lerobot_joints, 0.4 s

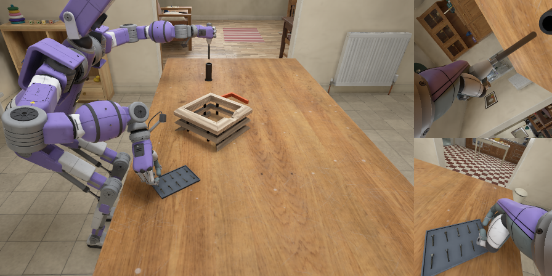R joints 91 85 -71 127 45 -95 145, 438 -428 39, 32 4 -95, -7 -99 -7, 3, tips 18 34 106, 19 60 108, 6 43 75, -10 40 66. L joints 109 77 -71 91 7 -37 -11, 654 577 274, 48 88 -4, -88 48 4, 0, tips 35 -66 101, 20 -37 69, 6 -36 69, -9 -32 65. Torso joints 295. Base. Camera 577 -1084 638, 2 83 -56, 100 -2 1
{"right_j1.pos": 91.2, "right_j2.pos": 84.7, "right_j3.pos": -70.6, "right_j4.pos": 126.8, "right_j5.pos": 45.0, "right_j6.pos": -95.5, "right_j7.pos": 144.7, "right_grip.pos": 3, "right_thumb_x.pos": 18.0, "right_thumb_y.pos": 34.0, "right_thumb_z.pos": 106.4, "right_index_x.pos": 18.6, "right_index_y.pos": 60.0, "right_index_z.pos": 107.6, "right_middle_x.pos": 6.4, "right_middle_y.pos": 43.2, "right_middle_z.pos": 74.7, "right_ring_x.pos": -10.0, "right_ring_y.pos": 40.3, "right_ring_z.pos": 66.1, "left_j1.pos": 109.2, "left_j2.pos": 77.4, "left_j3.pos": -71.1, "left_j4.pos": 90.7, "left_j5.pos": 7.1, "left_j6.pos": -37.3, "left_j7.pos": -10.8, "left_grip.pos": 0, "left_thumb_x.pos": 35.0, "left_thumb_y.pos": -65.6, "left_thumb_z.pos": 101.3, "left_index_x.pos": 19.7, "left_index_y.pos": -36.6, "left_index_z.pos": 69.2, "left_middle_x.pos": 5.6, "left_middle_y.pos": -35.7, "left_middle_z.pos": 68.6, "left_ring_x.pos": -9.4, "left_ring_y.pos": -31.9, "left_ring_z.pos": 64.5, "t1.pos": 294.7, "forward.pos": 0.0, "left.pos": 0.0, "turn_left.pos": 0.0}

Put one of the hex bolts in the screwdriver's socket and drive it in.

{"right_j1.pos": 91.0, "right_j2.pos": 81.3, "right_j3.pos": -70.8, "right_j4.pos": 123.6, "right_j5.pos": 45.7, "right_j6.pos": -98.6, "right_j7.pos": 144.3, "right_grip.pos": 3, "right_thumb_x.pos": 18.0, "right_thumb_y.pos": 33.8, "right_thumb_z.pos": 106.5, "right_index_x.pos": 18.5, "right_index_y.pos": 60.1, "right_index_z.pos": 107.7, "right_middle_x.pos": 6.4, "right_middle_y.pos": 43.2, "right_middle_z.pos": 74.7, "right_ring_x.pos": -10.0, "right_ring_y.pos": 40.4, "right_ring_z.pos": 66.6, "left_j1.pos": 109.3, "left_j2.pos": 77.5, "left_j3.pos": -71.1, "left_j4.pos": 90.7, "left_j5.pos": 7.5, "left_j6.pos": -37.3, "left_j7.pos": -11.0, "left_grip.pos": 0, "left_thumb_x.pos": 33.6, "left_thumb_y.pos": -73.6, "left_thumb_z.pos": 96.2, "left_index_x.pos": 21.0, "left_index_y.pos": -44.6, "left_index_z.pos": 57.3, "left_middle_x.pos": 4.7, "left_middle_y.pos": -45.7, "left_middle_z.pos": 57.6, "left_ring_x.pos": -9.4, "left_ring_y.pos": -42.9, "left_ring_z.pos": 49.5, "t1.pos": 294.8, "forward.pos": 0.0, "left.pos": 0.0, "turn_left.pos": 0.0}
